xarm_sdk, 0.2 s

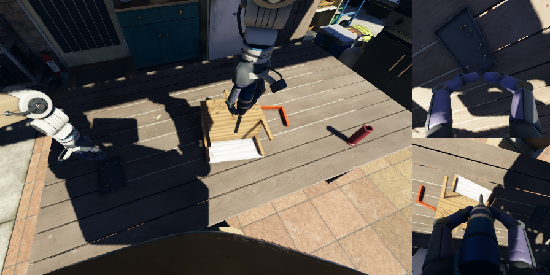R 425 -97 342, 0 0 -100, -50 87 0, 22, tips 0 -21 145, 0 18 146. L 409 435 76, 1 -3 -100, 6 100 -3, 7, tips 0 12 130, 0 -12 131. Base. Head 0 55. Camera 91 2 682, 57 0 -82, 0 -100 0
right.set_servo_cartesian([424.7, -97.1, 342.4, -179.9, 0.0, -149.9])
right.set_gripper_position(151)
right.move_thumb(0.0, -20.6, 145.2)
right.move_index(0.0, 18.4, 145.7)
left.set_servo_cartesian([409.1, 434.6, 75.7, -178.2, 0.9, 176.4])
left.set_gripper_position(50)
left.move_thumb(0.0, 12.2, 129.8)
left.move_index(0.0, -11.8, 130.7)
base.move(0.0, 0.0, 0.0)
head.move(0.0, 55.0)

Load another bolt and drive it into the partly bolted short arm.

right.set_servo_cartesian([424.4, -97.1, 343.5, -179.9, 0.1, -149.9])
right.set_gripper_position(51)
right.move_thumb(0.0, 1.2, 135.2)
right.move_index(0.0, -10.6, 131.5)
left.set_servo_cartesian([409.5, 442.8, 42.5, -180.1, 0.1, 173.8])
left.move_thumb(0.0, 11.5, 129.8)
left.move_index(0.0, -11.1, 130.5)
base.move(0.0, 0.1, 0.0)
